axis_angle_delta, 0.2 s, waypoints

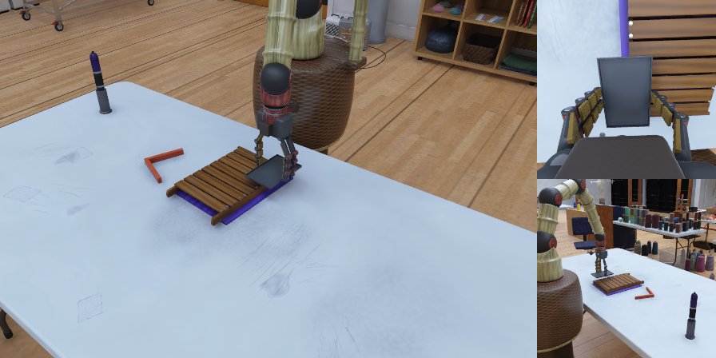R 511 234 81, 0 -1 -100, -6 -100 1, 96. Base. Camera 1415 891 828, -65 -49 -58, -60 80 0

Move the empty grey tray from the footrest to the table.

position: 0.4 5.0 -0.1; rotation: 0.91 -0.38 0.16 0.5; gripper: 8.6
base: 0.0 0.0 0.0
